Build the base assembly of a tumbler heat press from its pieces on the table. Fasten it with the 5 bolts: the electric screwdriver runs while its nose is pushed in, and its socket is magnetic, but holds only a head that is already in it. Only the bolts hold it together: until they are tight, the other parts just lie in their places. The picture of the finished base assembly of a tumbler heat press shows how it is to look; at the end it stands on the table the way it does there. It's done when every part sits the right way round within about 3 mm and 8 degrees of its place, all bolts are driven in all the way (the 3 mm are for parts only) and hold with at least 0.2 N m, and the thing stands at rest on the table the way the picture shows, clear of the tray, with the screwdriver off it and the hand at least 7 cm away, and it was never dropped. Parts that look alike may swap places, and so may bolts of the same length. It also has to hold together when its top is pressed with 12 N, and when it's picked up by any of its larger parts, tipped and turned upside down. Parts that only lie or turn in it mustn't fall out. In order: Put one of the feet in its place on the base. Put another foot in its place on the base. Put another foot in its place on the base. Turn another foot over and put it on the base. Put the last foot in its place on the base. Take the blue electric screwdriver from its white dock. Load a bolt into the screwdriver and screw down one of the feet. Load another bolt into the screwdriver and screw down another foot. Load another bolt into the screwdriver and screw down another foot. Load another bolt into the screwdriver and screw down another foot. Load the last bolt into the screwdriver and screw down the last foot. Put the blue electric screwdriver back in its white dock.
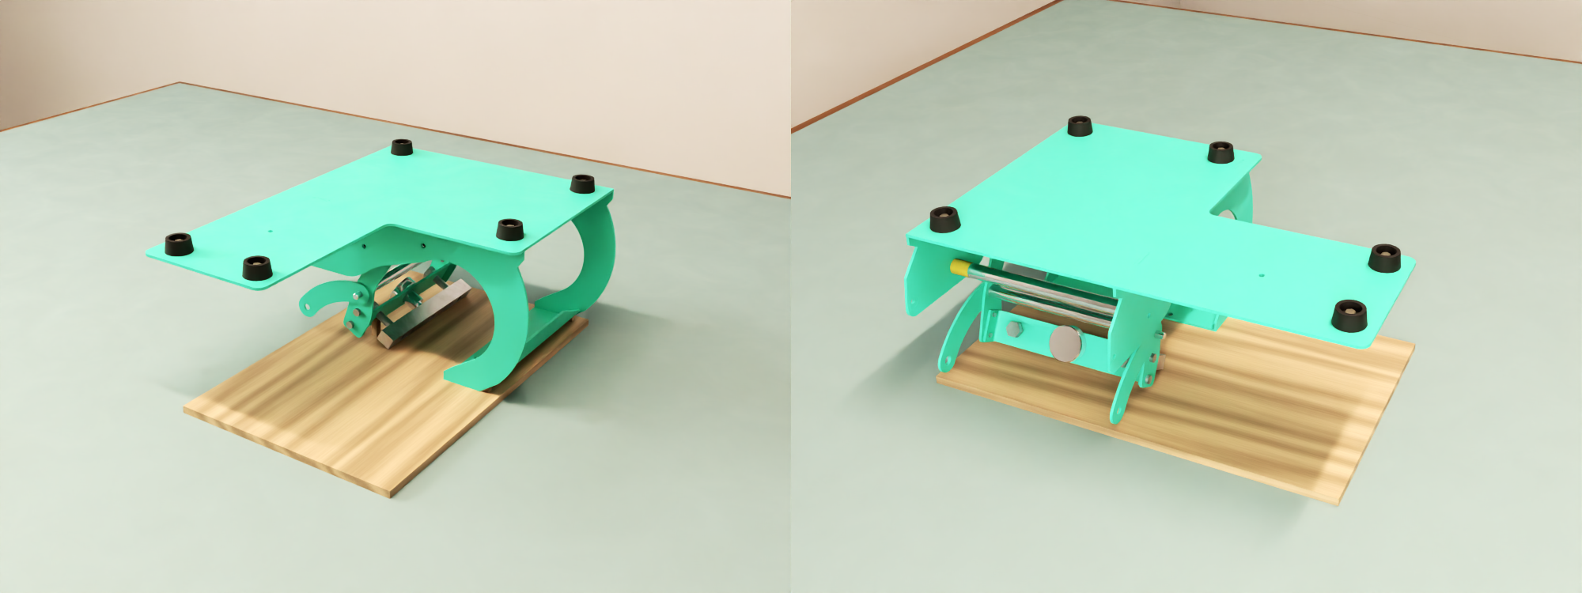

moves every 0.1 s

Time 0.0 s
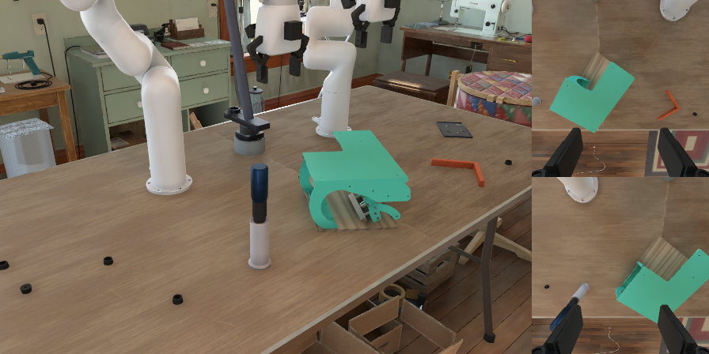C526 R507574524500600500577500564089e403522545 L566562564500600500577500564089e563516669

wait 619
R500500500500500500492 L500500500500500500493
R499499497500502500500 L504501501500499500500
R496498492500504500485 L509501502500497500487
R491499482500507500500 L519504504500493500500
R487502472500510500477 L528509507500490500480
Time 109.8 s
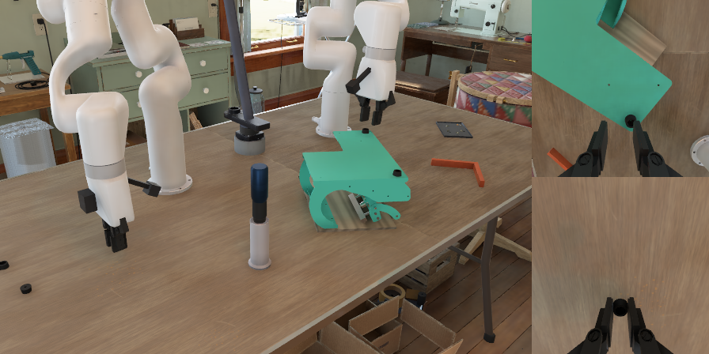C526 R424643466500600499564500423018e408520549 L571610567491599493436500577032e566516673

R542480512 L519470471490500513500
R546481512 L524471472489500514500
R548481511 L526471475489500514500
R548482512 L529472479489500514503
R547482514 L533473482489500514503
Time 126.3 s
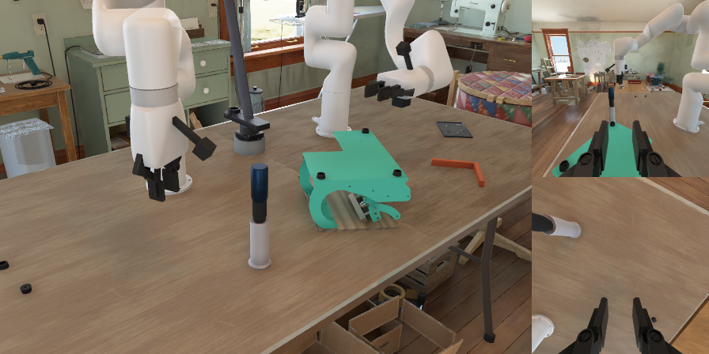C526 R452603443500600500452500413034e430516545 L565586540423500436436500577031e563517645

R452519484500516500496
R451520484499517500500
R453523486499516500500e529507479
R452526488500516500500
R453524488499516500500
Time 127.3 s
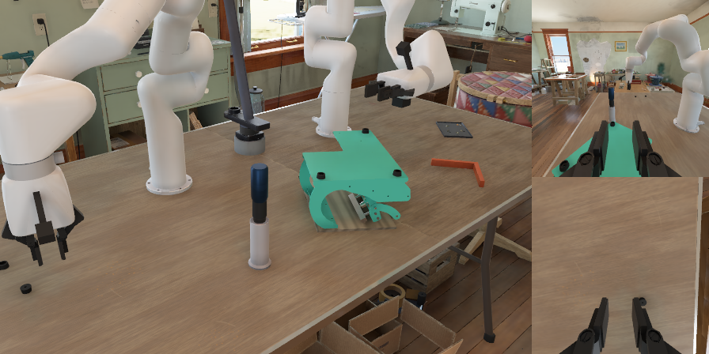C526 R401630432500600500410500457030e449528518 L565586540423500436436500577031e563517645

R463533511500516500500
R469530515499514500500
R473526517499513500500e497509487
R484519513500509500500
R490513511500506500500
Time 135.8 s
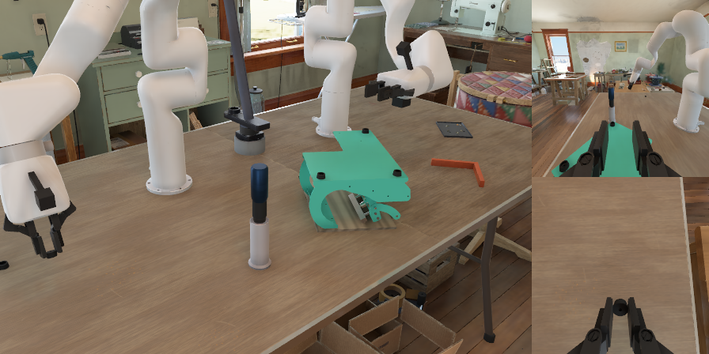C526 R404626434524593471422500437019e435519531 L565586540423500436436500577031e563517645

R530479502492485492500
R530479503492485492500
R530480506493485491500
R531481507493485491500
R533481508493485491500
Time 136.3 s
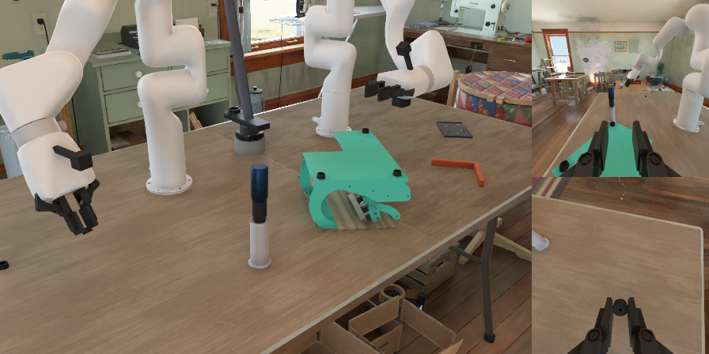C526 R421615437546583468443500418019e429516543 L565586540423500436436500577031e563517645

R535482510494485490500
R534482511495485490500
R534483512495485489500
R534482512496485489500
R533483512497485489500
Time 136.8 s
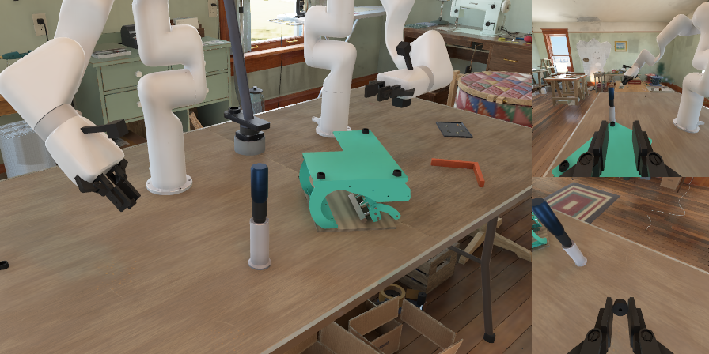C526 R440606443568570477468500405019e425516549 L565586540423500436436500577031e563517645

R536481513497485489500
R538482515497485489500
R541482517498485489500
R541483519499485488500
R542483520499485488500
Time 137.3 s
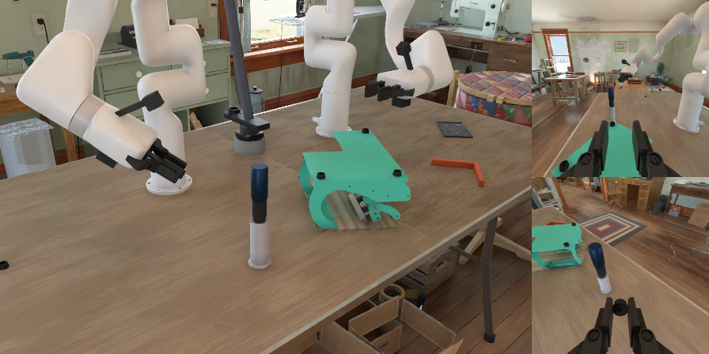C526 R461596453585553495495500400019e425516550 L565586540423500436436500577031e563517645

R544484520500485489500
R547483522501485489500
R546482523501486489500
R547482523502486489500
R547484524502486490500
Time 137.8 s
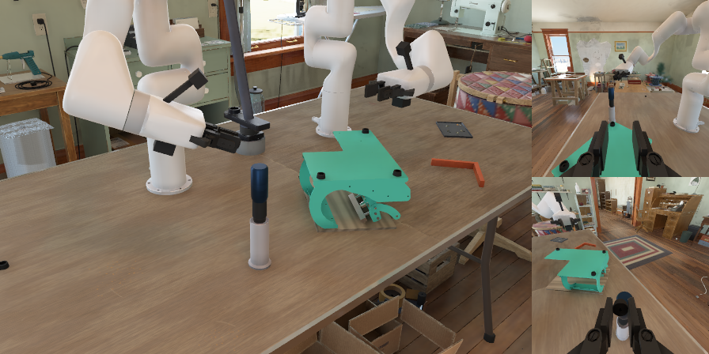C526 R486587465591536520521500402019e427516548 L565586540423500436436500577031e563517645

R545486524503487490500
R542488524503489491500
R543490527503489491500
R542491527503490492500
R544491528503490493500
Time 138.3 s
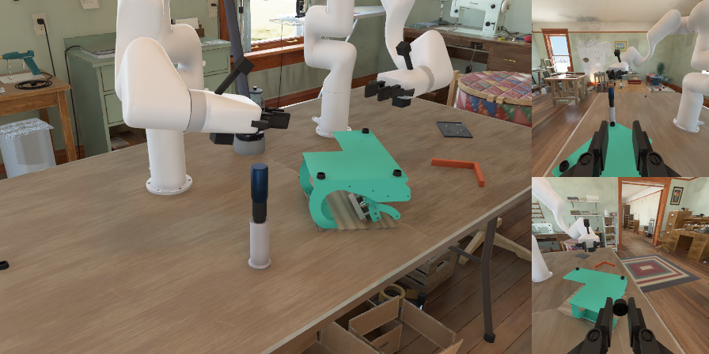C526 R508581479589520540541500409019e432516545 L565586540423500436436500577031e563517645

R546489528503491494500
R544490529503492494500
R543494530503492494500
R542497532503493495500
R542496535502494495500
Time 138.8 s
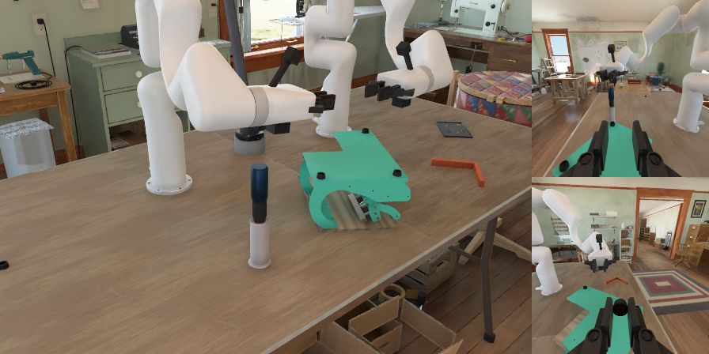C526 R532577496583509555555500416019e438516543 L565586540423500436436500577031e563517645

R540497536502495496500
R537501537503495497500
R533504537502496497500
R530506540502497497500
R527510543502497498500
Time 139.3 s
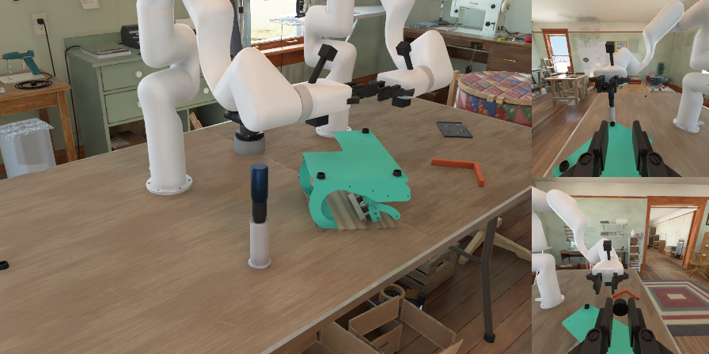C526 R550578518578501562562500422019e443517544 L565586540423500436436500577031e563517645

R521515540501498499500
R513515531500499499500
R508513524500499499500
R504510516
R503505509
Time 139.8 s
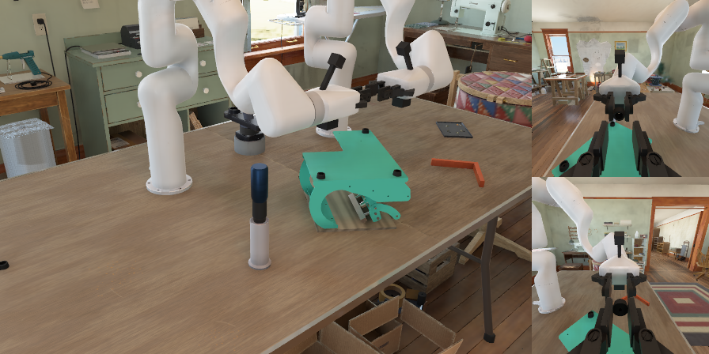C526 R556585531577500564564500423019e445517546 L565586540423500436436500577031e563517645

hold
hold
R500500500
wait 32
L499500499500500500496
L497499498
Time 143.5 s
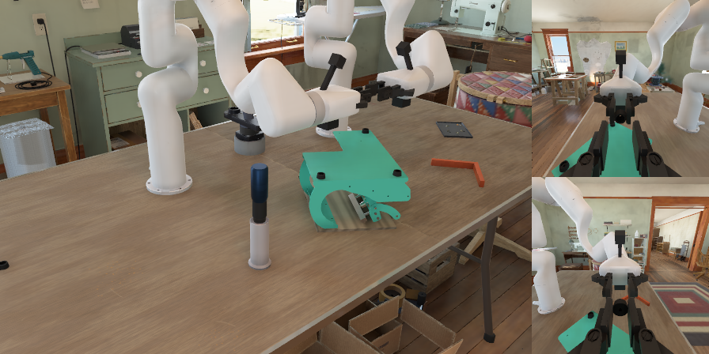C526 R556585532577500564564500423019e446517546 L565586540423500436436500577031e563517645

L495499496
L494499495
L493499494
L493499495
L494499496
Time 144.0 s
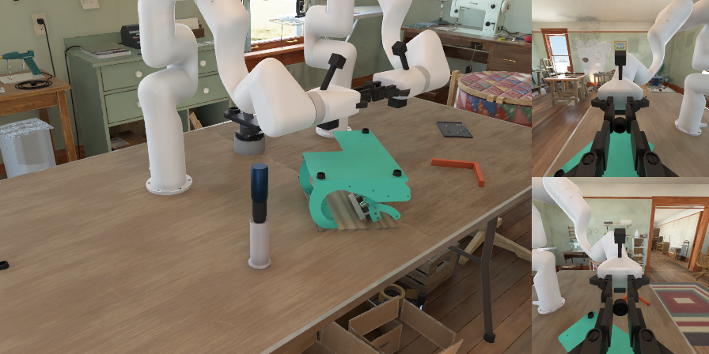C526 R556585532577500564564500423019e446517546 L562585537423500436436500577027e563517645

L497499498
L498499499
hold
hold
L500500500500500500485
hold
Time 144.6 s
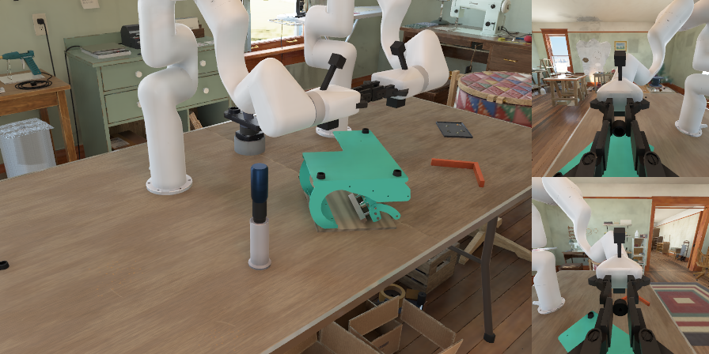C526 R556585532577500564564500423019e446517546 L561585536423500436436500577027e563517645

hold
hold
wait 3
L500500500500500500494
hold
hold
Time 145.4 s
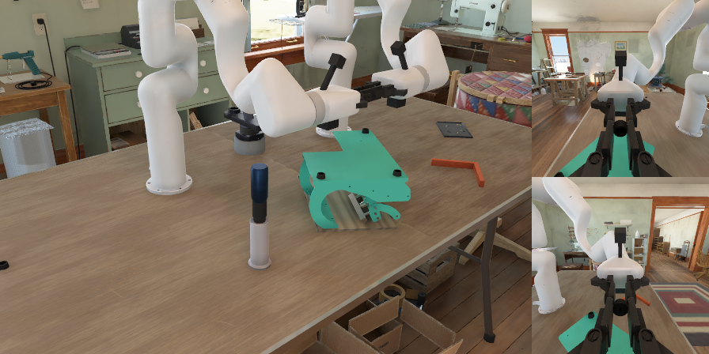C526 R556585532577500564564500423019e446517546 L561585536424500436436500576017e563517645

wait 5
R500500499500500500515
R500500499500500500512
hold
hold
hold
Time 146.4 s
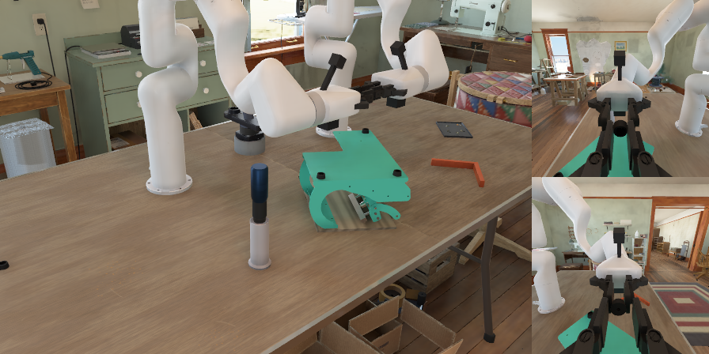C526 R556585531577500564564500423031e446517546 L561585536423500436436500577017e563517645

hold
L500500500
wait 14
R498500498 L502500502
R495501496 L505500504
R489502492500501501500 L509501507502500498500
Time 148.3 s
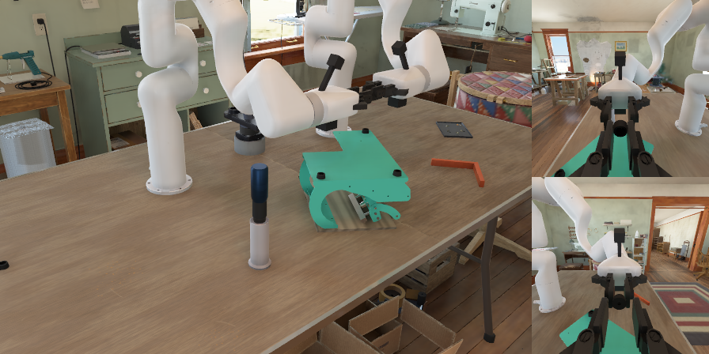C526 R555585531577500564564500423031e446517546 L562585538424501436436500576017e563517646

R482503489499502502500 L509502510504501495500
R473504483497505503500 L509503513507500492500
R466507481496506505500 L506506515509500489500e530500546
R459510480495509508500e462497514 L503508515511500487500
R454512480494510509500 L500508516512500486500
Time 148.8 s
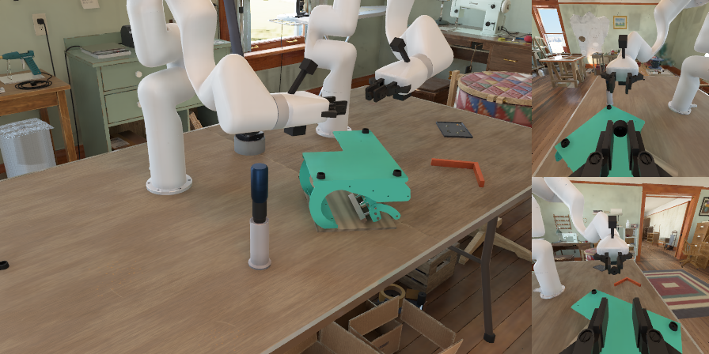C526 R537589521584511554554500416031e433515550 L565588545425523438436499577017e574517663

R453511481494511510500 L497507515512500485500
R452511482495512511500 L496508515512500484500
R453512484495512511500 L494509515512501484500
R452513484495511512500 L493510516512500485500
R455514485496511512500 L492510515512500486500
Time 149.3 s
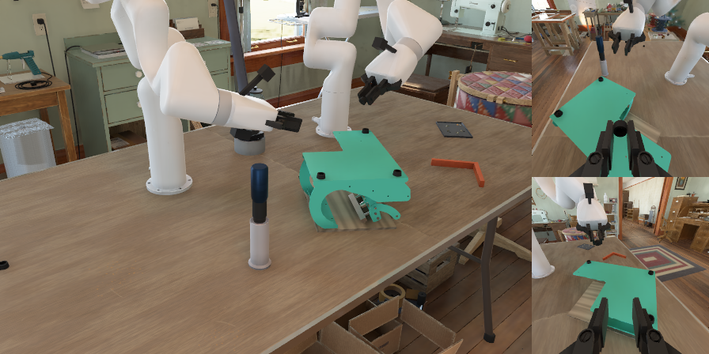C526 R514595512589530535537500407031e410519566 L563592553435552445436500577017e575519679

R454515483496511512500 L491510515512500485500
R451516482496511512500 L491511514512500485500
R449515480497512512500 L490512514512500485500
R450516482498511513500 L491513514512500485500
R451514482498511513500 L491514514512500486500
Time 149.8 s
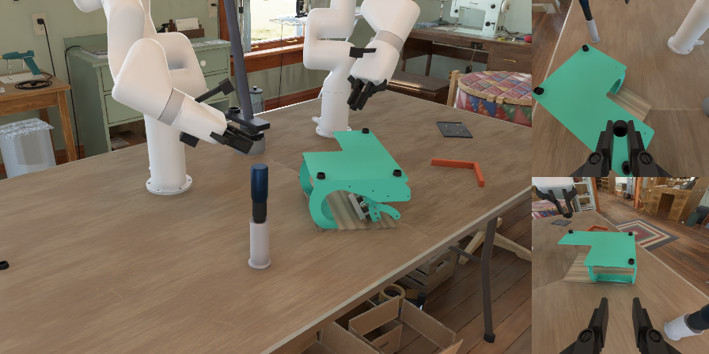C526 R485604501584552511513500401031e405527586 L558599561455581462436500577017e568519684

R449513481499511513500 L490514513513500486500
R449512480500511512500 L490513513513501485500
R448513480500512513500 L492512512512501485500
R449516482501512513500 L494512513512500485500
R451516484501511513500 L494513512512500486500
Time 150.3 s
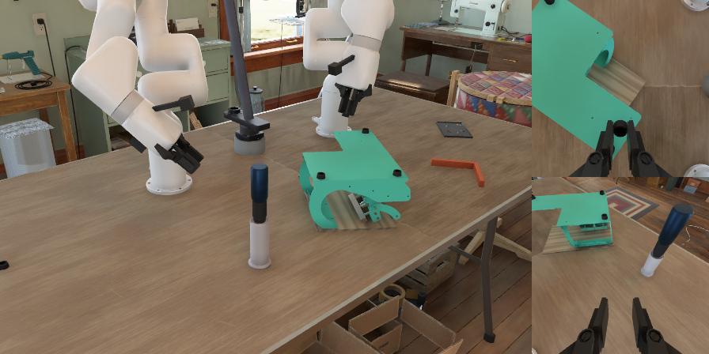C526 R458612491572569494491500400031e414528594 L553606568478596482436500577017e562518682

R451515484502512513500 L493514510512500485500
R451514482503512513500 L494514509511500487500
R451514481503511512500 L496512507509500489500
R449515481503511512500 L497508505506500492500
R450516483504512512500 L497505503504500494500
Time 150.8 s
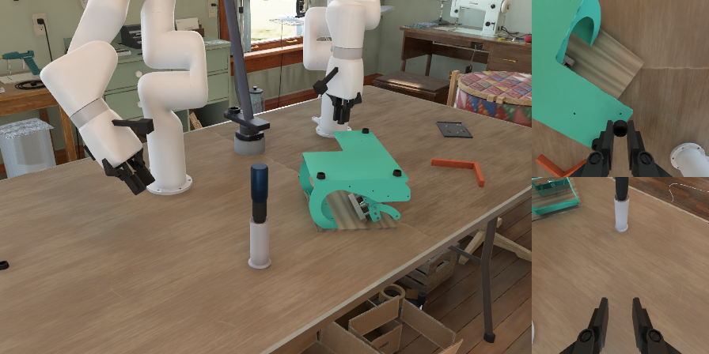C526 R431620482552584484470500405031e421523586 L551612572498600498436500577017e559516674

R449516484504512512500 L499502501502500497500
R450514485504512512500 L500501500
R448515484505512512500
R449516483506512511500
R449517484506512511500
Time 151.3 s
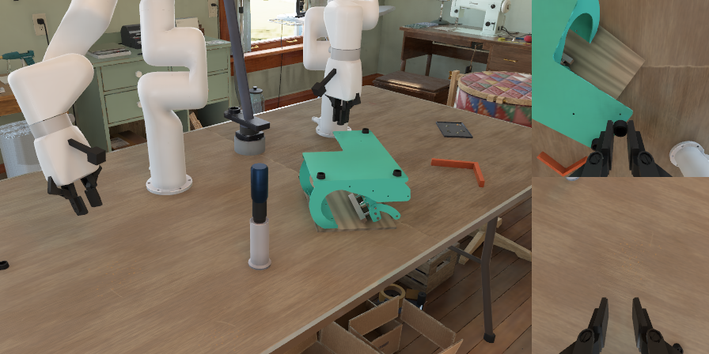C526 R404628473531594483450501413031e425517568 L551612572500600500436500577017e558516673

R448517484506512511500
R449518485507512511500
R451517485507512510500
R454517485507512510500
R454518485508512509500
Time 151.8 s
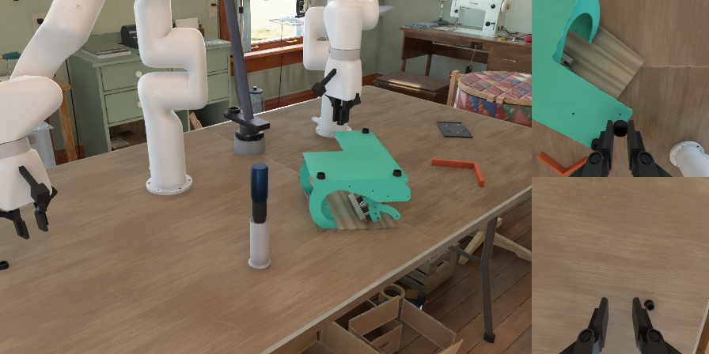C526 R378637465510599491432500427031e425517542 L551612572500600500436500577017e558516673

R460519487508510508500
R464520488507509507500
R475517491505506505500
R484511495503504504500
R492505498
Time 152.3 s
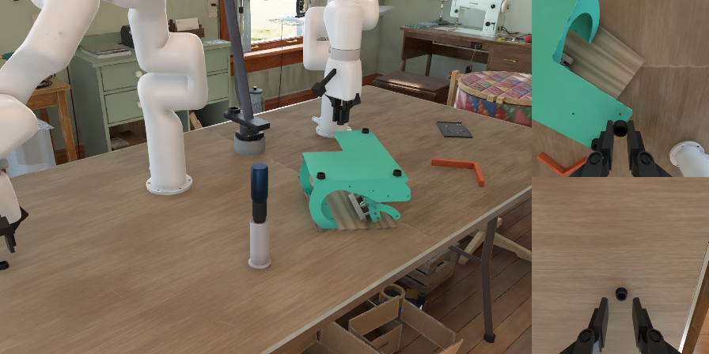C526 R364645460500600500423500436031e425524521 L551612572500600500436500577017e558516673

R498502499500501501500
hold
hold
hold
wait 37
L500501500
